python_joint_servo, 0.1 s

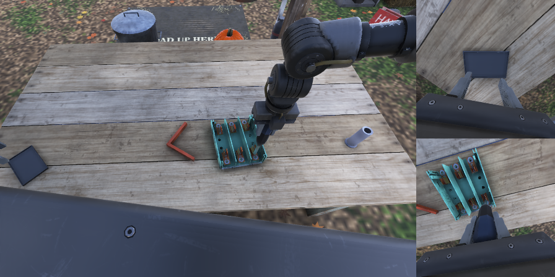R joints 97 19 -107 114 -74 0 -5, 453 -132 190, 0 -1 -100, 15 -99 1, 33. L joints 10 82 -21 65 -77 -2 -161, 307 746 109, 0 0 -100, -74 -67 0, 60. Torso joints 777. Base. Head 7 60. Camera 116 8 696, 50 6 -87, 12 -99 0
right.servo_j([1.696, 0.331, -1.866, 1.984, -1.298, 0.008, -0.089])
right.gripper.move(0.033)
left.servo_j([0.181, 1.437, -0.366, 1.133, -1.352, -0.038, -2.814])
left.gripper.move(0.060)
torso.move(0.777)
base.move(0.000, 0.000, 0.000)
head.move(0.122, 1.049)

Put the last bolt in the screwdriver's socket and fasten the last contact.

right.servo_j([1.688, 0.332, -1.869, 1.978, -1.293, 0.001, -0.095])
right.gripper.move(0.000)
left.servo_j([0.186, 1.435, -0.366, 1.131, -1.355, -0.041, -2.815])
